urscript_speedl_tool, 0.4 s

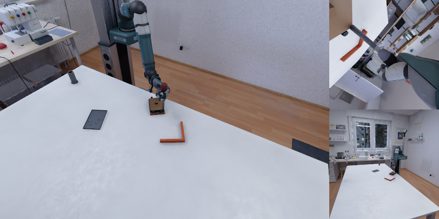R -16 622 693, -25 0 -97, 97 -9 -24, 0, tips 35 65 102, 20 40 65, 5 40 64. Base. Camera 780, 1 71 70, 100 -2 0

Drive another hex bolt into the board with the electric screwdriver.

speedl(in_tool([0.000, 0.000, 0.000, 0.00, 0.00, 0.00]), a=5)
rq_move(255)
set_thumb([0.000, 0.000, 0.000])
set_index([0.000, 0.000, 0.000])
set_middle([0.000, 0.000, 0.000])
set_base([0.000, 0.000, 0.000])
